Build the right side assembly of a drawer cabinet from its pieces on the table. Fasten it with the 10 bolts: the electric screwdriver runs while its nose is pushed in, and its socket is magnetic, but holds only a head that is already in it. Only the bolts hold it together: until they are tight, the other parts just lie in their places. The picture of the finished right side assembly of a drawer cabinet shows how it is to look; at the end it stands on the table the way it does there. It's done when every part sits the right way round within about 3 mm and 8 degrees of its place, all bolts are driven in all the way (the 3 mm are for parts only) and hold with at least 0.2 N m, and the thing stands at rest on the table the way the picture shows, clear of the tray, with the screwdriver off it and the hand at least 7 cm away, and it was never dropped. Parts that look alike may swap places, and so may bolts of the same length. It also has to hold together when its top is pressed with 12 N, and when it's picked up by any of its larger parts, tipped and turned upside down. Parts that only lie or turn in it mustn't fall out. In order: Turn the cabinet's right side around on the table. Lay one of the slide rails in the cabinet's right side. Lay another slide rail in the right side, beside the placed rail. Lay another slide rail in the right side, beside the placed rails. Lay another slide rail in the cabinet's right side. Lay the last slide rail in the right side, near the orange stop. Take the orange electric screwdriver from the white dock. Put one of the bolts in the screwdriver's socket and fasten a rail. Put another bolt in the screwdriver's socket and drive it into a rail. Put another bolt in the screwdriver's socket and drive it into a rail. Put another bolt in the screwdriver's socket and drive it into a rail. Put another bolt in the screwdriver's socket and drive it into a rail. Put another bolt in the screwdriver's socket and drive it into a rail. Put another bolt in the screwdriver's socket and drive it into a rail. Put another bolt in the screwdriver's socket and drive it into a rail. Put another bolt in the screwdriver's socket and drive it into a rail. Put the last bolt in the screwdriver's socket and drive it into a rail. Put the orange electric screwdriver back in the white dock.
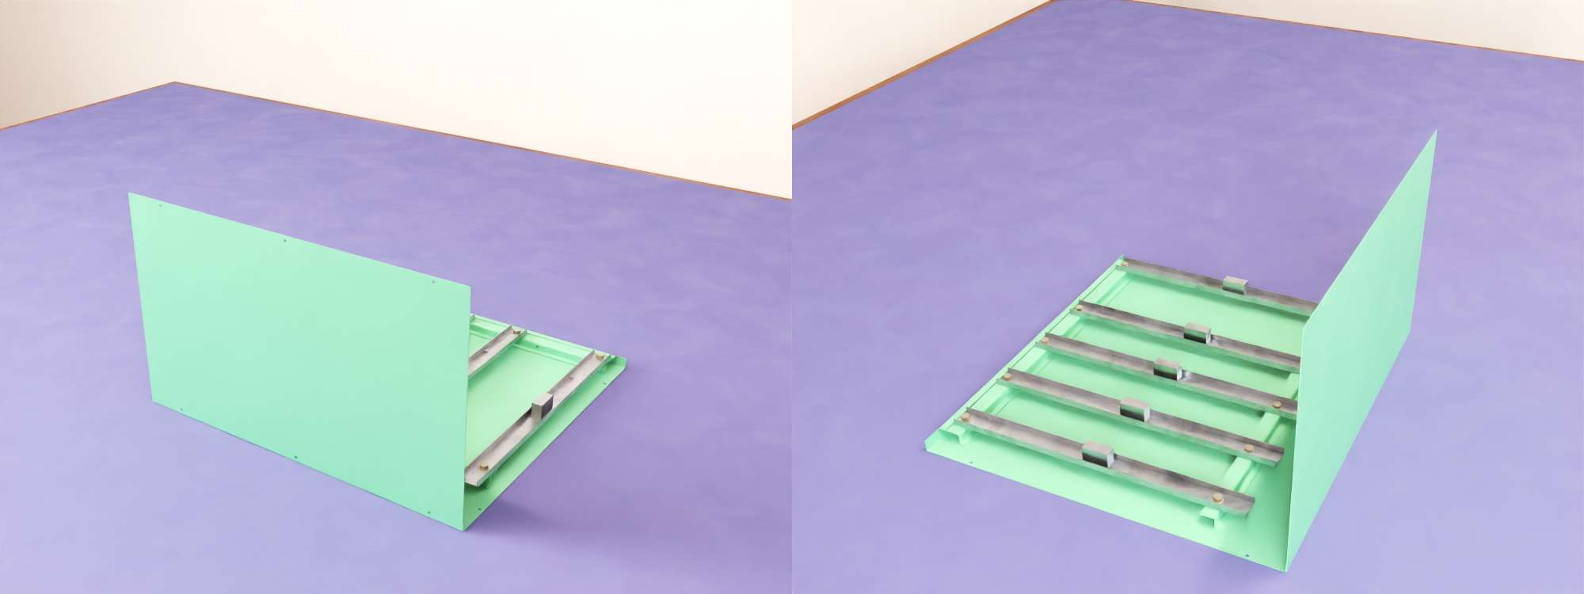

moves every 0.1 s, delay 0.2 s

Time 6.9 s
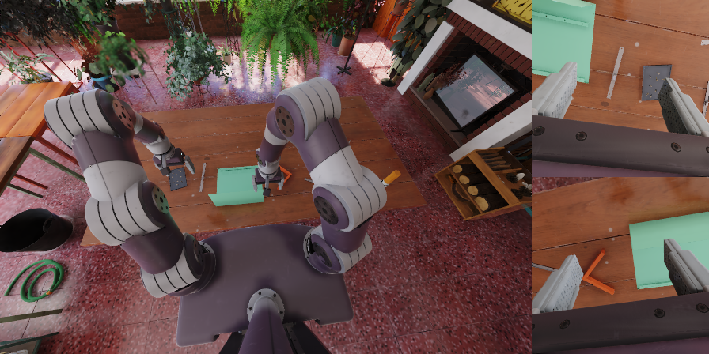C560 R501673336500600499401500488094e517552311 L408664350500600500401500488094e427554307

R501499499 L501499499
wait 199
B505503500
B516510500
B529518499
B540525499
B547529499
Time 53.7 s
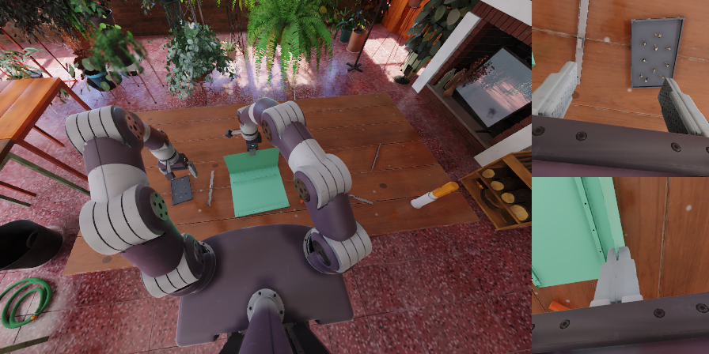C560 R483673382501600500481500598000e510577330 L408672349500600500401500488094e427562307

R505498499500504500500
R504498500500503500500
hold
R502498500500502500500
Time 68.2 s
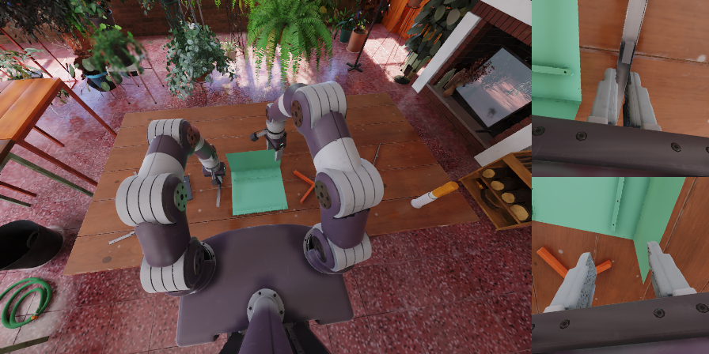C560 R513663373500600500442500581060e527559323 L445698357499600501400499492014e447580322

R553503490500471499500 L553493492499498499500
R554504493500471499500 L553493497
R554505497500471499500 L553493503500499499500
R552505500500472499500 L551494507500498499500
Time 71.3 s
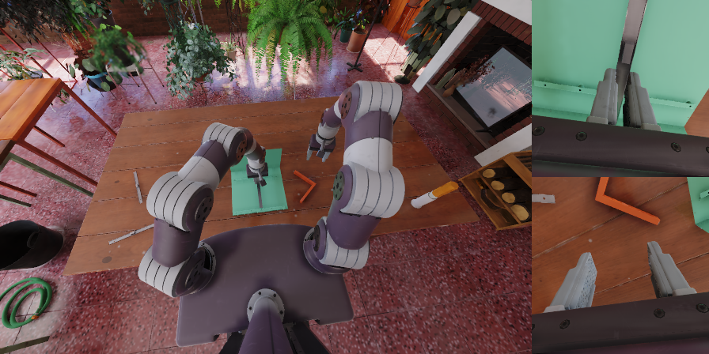C560 R556668371500600500401500513060e550559323 L489702357500600500401500487014e474586320

L499511499
L499507499
L499505499
L500503499
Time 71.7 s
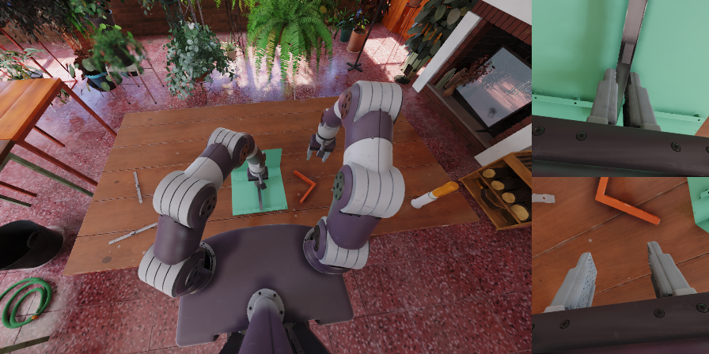C560 R556668371500600500401500513060e550559323 L489706357500600500401500487014e475590322

hold
hold
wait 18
L499501499500499500514
L499501499500499500512
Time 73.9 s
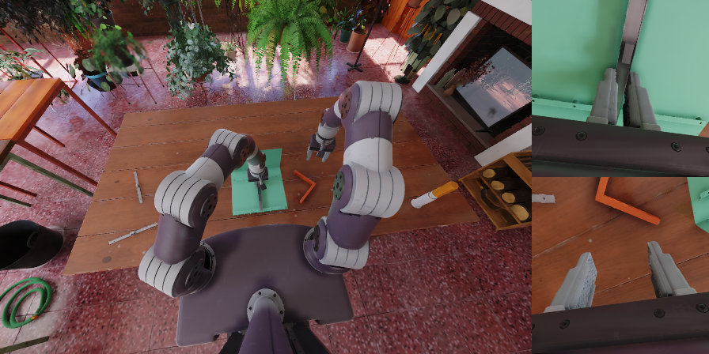C560 R556668371500600500401500513060e550559323 L489707357500600500401500487014e475591322

hold
hold
L500498499
L500495499
L499490499
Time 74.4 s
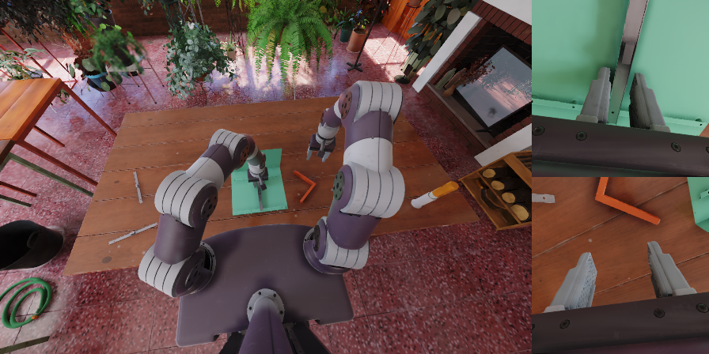C560 R556668371500600500401500513060e550559323 L489707357500600500401500486026e475591322

L499482499
L499474500500500500515
L499467500
L499463499
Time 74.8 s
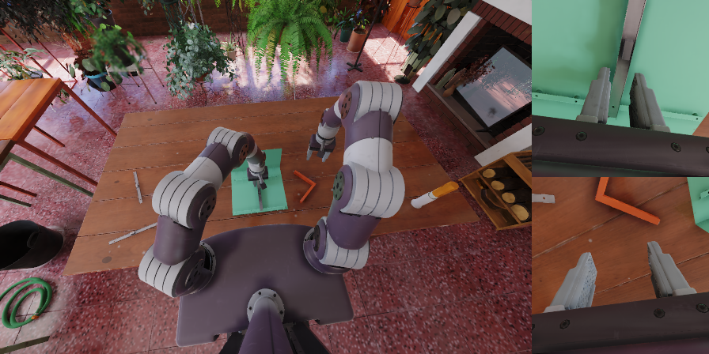C560 R556668371500600500401500513060e550559323 L489702357500600500401500486028e474585320

L499473498
hold
L499498499
hold
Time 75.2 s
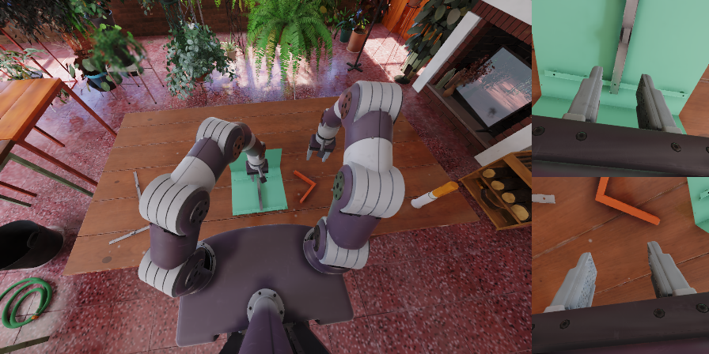C560 R556668371500600500401500513060e550559323 L489690357500600500401500486041e473577318

hold
hold
hold
hold
hold
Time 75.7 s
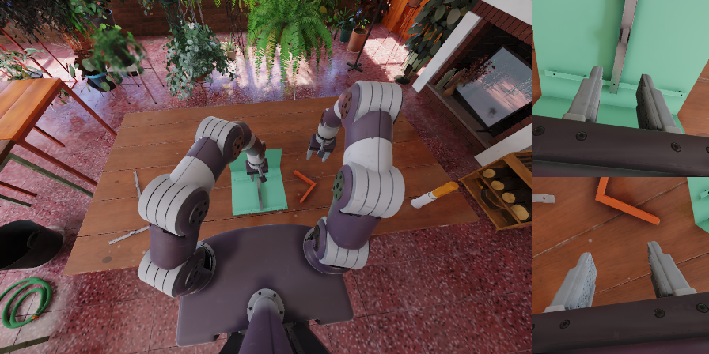C560 R556668371500600500401500513060e550559323 L489690357500600500401500486041e473577317

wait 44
L497499499
L486498496500496500500
L472497493500491500500
L459496488500486499500
L452496484500483500500
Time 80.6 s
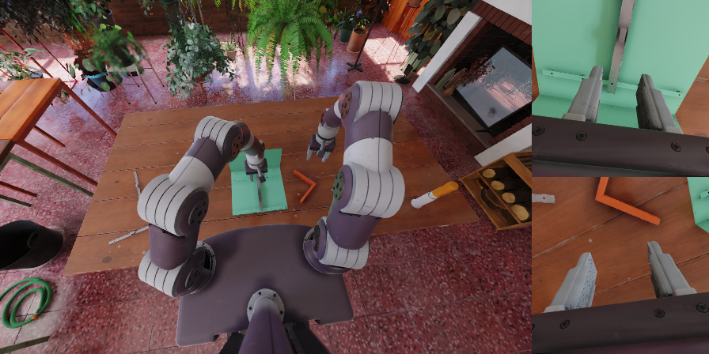C560 R556668371500600500401500513060e549559323 L485690356500600500402500482041e469575317

L449497480500482500500
L448497478500481500540
L448496477500481501540
L449495477500480501540
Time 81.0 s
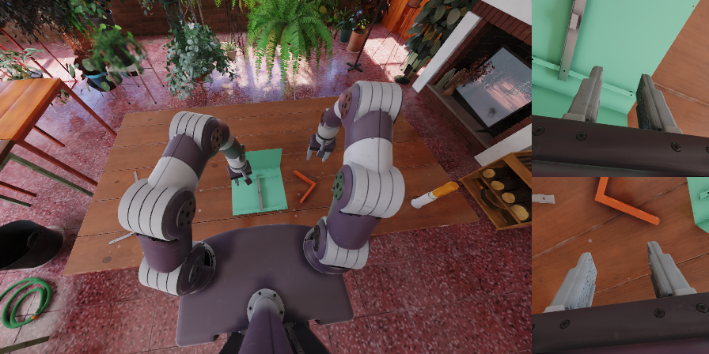C560 R556668371500600500401500513060e550559323 L465688349501600500409501459041e457569315

L448496482499478501517
L446496489499477501500
L445496490499477501500
L446495488500477501500
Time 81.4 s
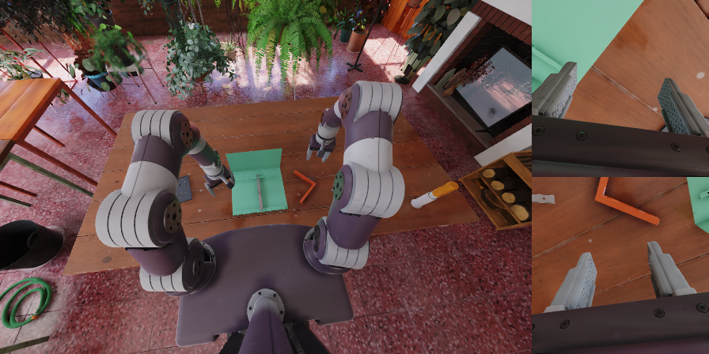C560 R556668371500600500401500513060e550559323 L440687341501600500429501430094e443566311

L447495484500477501500
L448495481500477501500
L449495478499477501500
L451495476499477501500
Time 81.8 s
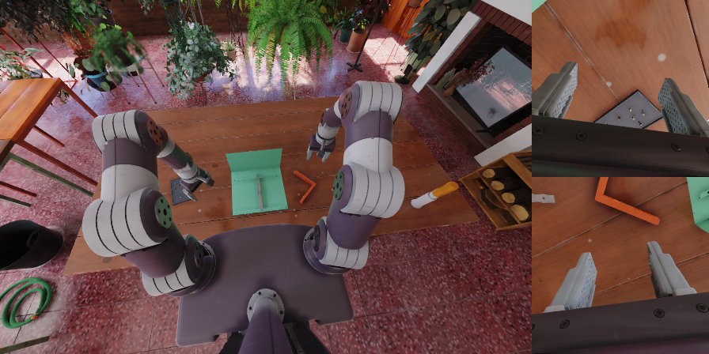C560 R556668371500600500401500513060e550559323 L421685336501600501452501412094e429564306

L453495473499477501500
L454495471500476501500
L454496468500476501500
L454496466499477501500
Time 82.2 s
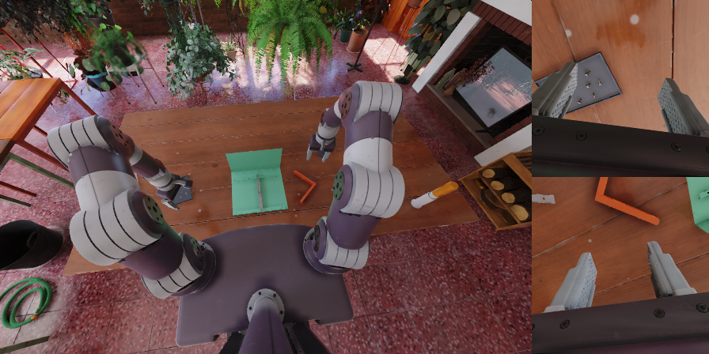C560 R556668371500600500401500513060e550559323 L401683326501600500484501401094e417563299

L454496467499478501500
L455495470499478501500
L458495474499480501500
L462496479499484501500
